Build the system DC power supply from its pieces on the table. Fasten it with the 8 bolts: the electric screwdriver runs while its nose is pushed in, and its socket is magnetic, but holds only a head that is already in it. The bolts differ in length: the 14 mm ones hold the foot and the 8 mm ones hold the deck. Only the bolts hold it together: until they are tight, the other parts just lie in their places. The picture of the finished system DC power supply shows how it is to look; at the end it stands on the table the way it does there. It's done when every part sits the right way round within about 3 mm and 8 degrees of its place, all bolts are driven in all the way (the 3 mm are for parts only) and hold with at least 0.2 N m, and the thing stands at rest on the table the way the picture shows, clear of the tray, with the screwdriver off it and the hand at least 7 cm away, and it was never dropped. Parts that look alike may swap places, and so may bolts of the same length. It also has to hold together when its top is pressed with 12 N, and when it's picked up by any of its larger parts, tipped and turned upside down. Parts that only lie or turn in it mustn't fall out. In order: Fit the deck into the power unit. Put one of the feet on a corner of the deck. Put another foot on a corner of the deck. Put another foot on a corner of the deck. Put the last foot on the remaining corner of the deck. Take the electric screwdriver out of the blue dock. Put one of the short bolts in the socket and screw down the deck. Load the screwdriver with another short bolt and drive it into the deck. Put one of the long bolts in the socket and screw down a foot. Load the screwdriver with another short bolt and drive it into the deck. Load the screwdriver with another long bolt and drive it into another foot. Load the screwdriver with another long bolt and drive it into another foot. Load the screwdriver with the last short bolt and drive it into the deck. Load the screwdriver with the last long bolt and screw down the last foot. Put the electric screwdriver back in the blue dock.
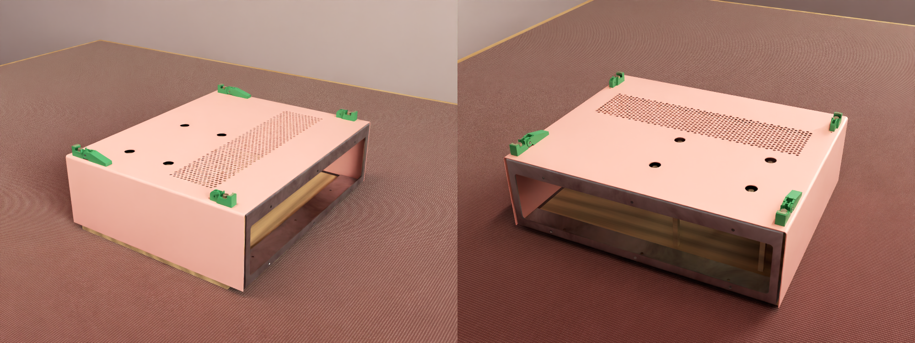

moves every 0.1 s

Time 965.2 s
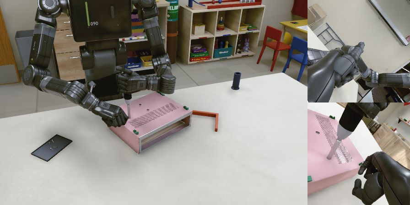C531 R462671480525597502595475483004t517533606i518560607m507544574r490540566l479539559e368638529 L460626509412493547546512588000t566405580i521458577m505466570r489468568l471454576e510645584

hold
L500503501
hold
hold
hold
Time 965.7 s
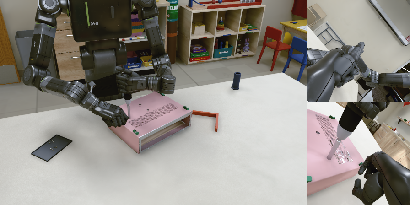C531 R462671480525597502595475483004t517533606i518560607m507544574r490540566l479539559e368638529 L460626509412493547546512588000t566405580i521458577m505466570r489468568l471454576e510645584

hold
hold
L500503500
hold
hold
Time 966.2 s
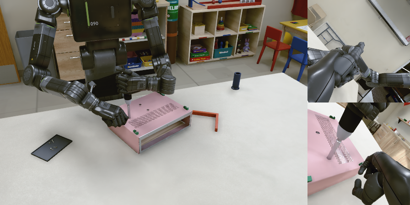C531 R462671480525597502595475483004t517533606i518560607m507544574r490540566l479539559e368638529 L460626509412493547546512588000t566405580i521458578m505465571r489467569l471453577e510645584

hold
hold
hold
hold
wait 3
Le494502501
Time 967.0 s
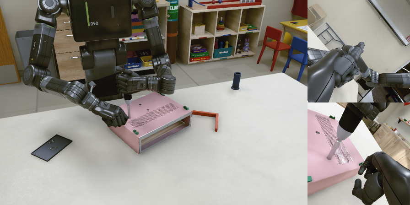C531 R462671480525597502595475483004t517533606i518560607m507544574r490540566l479539559e368638529 L460626509412493547546512588000t566405580i521458577m505466570r489468569l471454577e510645584

hold
L500503501
hold
hold
hold
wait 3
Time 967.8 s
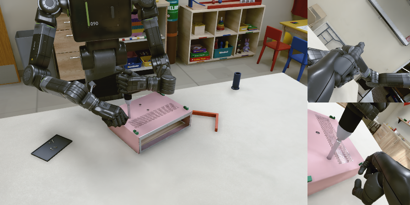C531 R462671480525597502595475483004t517533606i518560607m507544574r490540566l479539559e368638529 L460627509412493547546512588000t566405580i521458577m505466570r489468569l471454577e509646584

hold
hold
hold
hold
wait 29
R499500500500499500500 L499502501
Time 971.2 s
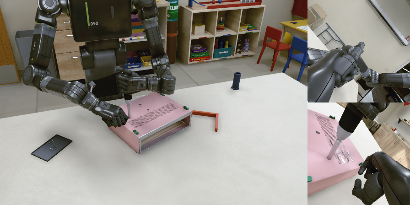C531 R462671480525597502595475483004t517533606i518560607m507544574r490540566l479539559e368638529 L460627509412493547546512588000t566405580i521458577m505466570r489468569l471454577e509646584

R493501500499496501500 L499498501e503500501
R486502499498491502500 L499492501e507498501
R478503500498486503500 L500486501e511496500
R472504500498483505500 L500480501
R469505501497482505500 L499476501r500499496
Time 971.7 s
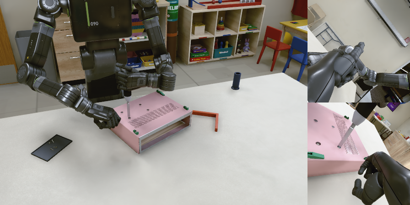C531 R452673479519598503598481504004t517533606i518560607m507544574r490540566l479539559e364635526 L460621509412491547546512588000t566405580i521458577m505466570r489468569l471454576e512644584

R470504502497481505500 L499481502
R470504501498481505500 L500488501
R471504500498480505500 Lm500498495
R471505500497480505500t500501500
R472506501497481505500
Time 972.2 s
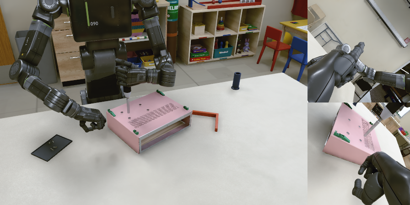C531 R436676478510599503592490539003t517534606i518560607m507544574r490540566l479539559e360629521 L460617509412491547546512588000t566405580i521458577m505466570r489468568l471454576e513644583

R470506501497481505500
R470505501497481505500
R470504501497481505500
R470505501497481505500t500499500
R470505501497481505500t500502499i500498499m500500499r500501499l500500499
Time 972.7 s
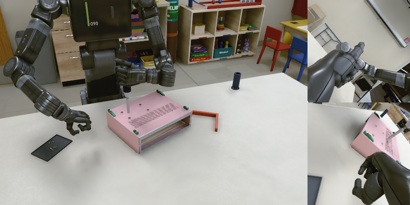C531 R421679478501600499574499567003t517534606i518560607m507544574r490540566l479539559e356625517 L459617509412491547546512588000t566405580i521458577m505466570r489468568l471454576e513644583

R469506501497481506500t501504498i501496498m500500497r500500497l500500497
R470505501497481506500l501500497
R470504501497481505500t500498501i500501501m500500501r500500501l500500501
R470504501497481505500t499497502l500500502
R470504501498481505500r500500502
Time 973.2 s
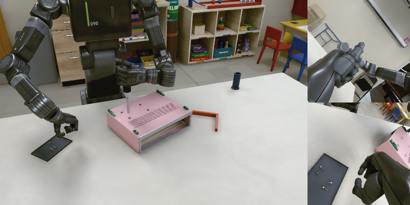C531 R405682477494600493547509588002t517535606i519559607m507544574r490540566l479539559e353621516 L459617509412491547546512588000t566405580i521458577m505466570r489468568l471454576e513644583

R470504501497481506500t500499501l500500501
R472504501497482505500
R478503501498485504500
R483501501499489503500
R491500501
